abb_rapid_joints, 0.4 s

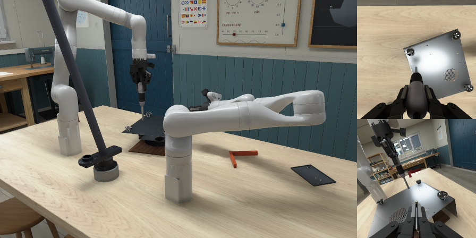R joints -55 85 -76 118 2 25 77, 435 -105 186, 1 97 -22, 94 -9 -33, 2. L joints 6 12 -28 99 6 71 -36, 382 151 285, -1 1 -100, 0 -100 -1, 31. Camera -679 -907 599, 75 58 -31, 61 -79 -2
T_ROB_R: MoveAbsJ [-54.9,85.3,-76.2,118.4,2.1,25.3,76.8], vmax, fine, tool0;
T_ROB_R: g_MoveTo 2.1;
T_ROB_L: MoveAbsJ [6.1,12.1,-28.1,98.8,6.1,70.8,-35.7], vmax, fine, tool0;
T_ROB_L: g_MoveTo 31.1;

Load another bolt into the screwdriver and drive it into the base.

T_ROB_R: MoveAbsJ [-47.3,96.5,-80.0,119.1,11.5,17.0,89.4], vmax, fine, tool0;
T_ROB_R: g_MoveTo 1.2;
T_ROB_L: MoveAbsJ [5.9,12.1,-28.0,99.5,6.0,70.0,-35.6], vmax, fine, tool0;
T_ROB_L: g_MoveTo 21.3;
